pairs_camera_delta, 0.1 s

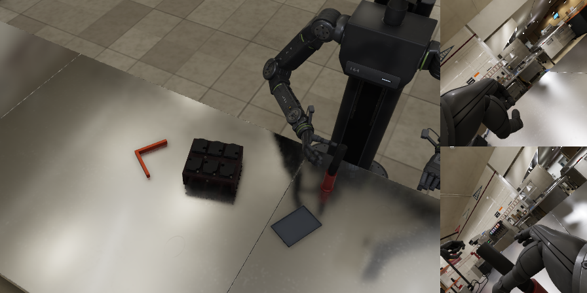R 362 18 1496, 76 45 -46, -64 49 -58, 81, tips 13 -10 103, 17 89 104, 3 90 105, -11 90 102, -24 86 87. L 566 123 1255, -30 86 41, 53 -21 82, 3, tips 14 -28 90, 15 -51 92, 5 -37 62, -8 -34 55, -18 -33 50. Base. Camera 1326, 0 -65 -76

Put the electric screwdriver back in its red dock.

R: position x=-15 y=-15 z=+2 rotation rx=-0.4 ry=+0.3 rz=-0.3 thumb thumb_x=+0 thumb_y=+0 thumb_z=+0 index index_x=+0 index_y=+0 index_z=+0 middle middle_x=+0 middle_y=+0 middle_z=+0 ring ring_x=+0 ring_y=+0 ring_z=+0 little little_x=+0 little_y=+2 little_z=-1 | L: position x=+0 y=+0 z=+0 rotation rx=+0.0 ry=+0.1 rz=-0.1 grip=-1 thumb thumb_x=+0 thumb_y=+0 thumb_z=+0 index index_x=+0 index_y=+0 index_z=+0 middle middle_x=+0 middle_y=+0 middle_z=+0 ring ring_x=+0 ring_y=+0 ring_z=+0 little little_x=+1 little_y=+0 little_z=+0 | base forward=+0 left=+0 turn_left=+0.0
